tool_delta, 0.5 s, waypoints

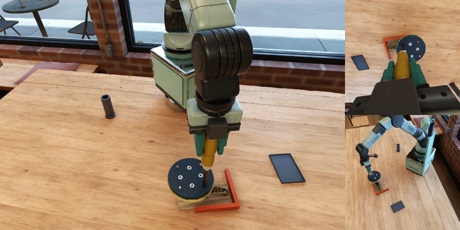R 66 384 316, 0 100 1, -100 0 -7, 35. Camera 667, -3 67 74, 100 4 0

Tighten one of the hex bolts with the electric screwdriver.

R500500506500500500465
